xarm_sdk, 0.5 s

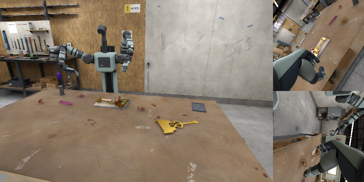R 445 -254 139, 61 28 -74, -22 96 18, 79, tips 13 -7 104, 18 83 106, 3 86 105, -11 87 102. L 473 289 200, 0 0 -100, -94 34 0, 8, tips 15 -25 91, 15 -54 92, 5 -36 62, -8 -34 55. Base. Camera 1909 468 526, -94 -4 -34, -4 100 0
right.set_servo_cartesian([445.3, -253.9, 138.7, 166.4, 40.4, -175.9])
right.set_gripper_position(829)
right.move_thumb(12.8, -6.6, 104.1)
right.move_index(17.6, 83.4, 106.0)
right.move_middle(3.3, 85.8, 105.4)
right.move_ring(-10.9, 86.6, 102.0)
left.set_servo_cartesian([472.8, 288.7, 200.4, 180.0, -0.2, -109.9])
left.set_gripper_position(84)
left.move_thumb(14.6, -24.8, 90.6)
left.move_index(14.5, -54.3, 91.9)
left.move_middle(5.2, -36.4, 61.9)
left.move_ring(-8.2, -33.6, 55.5)
base.move(0.0, 0.0, 0.0)

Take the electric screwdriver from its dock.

right.set_servo_cartesian([450.4, -312.5, 144.8, 167.1, 59.9, -162.6])
right.set_gripper_position(827)
right.move_thumb(12.8, -7.1, 104.2)
right.move_index(17.9, 85.5, 105.1)
right.move_middle(3.3, 85.6, 105.4)
right.move_ring(-11.0, 85.9, 101.9)
left.set_servo_cartesian([472.1, 288.7, 201.2, 180.0, -0.2, -109.9])
left.set_gripper_position(89)
left.move_thumb(14.3, -24.1, 90.6)
left.move_index(15.2, -53.5, 91.9)
left.move_middle(5.2, -36.5, 62.1)
left.move_ring(-8.2, -33.6, 55.6)
base.move(0.0, 0.1, 0.0)
